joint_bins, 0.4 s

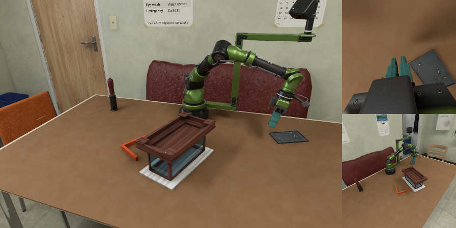R joints -39 48 55 87 164 -100 45, 166 407 105, 14 -24 -96, -99 1 -15, 10. Camera 1206 332 625, -84 -33 -43, -35 94 -3

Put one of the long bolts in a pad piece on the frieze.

123 190 174 89 130 78 202 27
